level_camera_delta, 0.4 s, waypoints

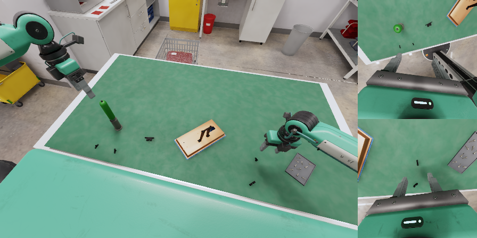R 409 623 269, 0 100 0, 99 0 -16, 55. L -347 384 395, 14 99 -9, 80 -17 -58, 84. Base. Camera 774, 0 82 57, 100 0 0

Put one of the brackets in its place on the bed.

R501583498501500500473 L467586486505541484485
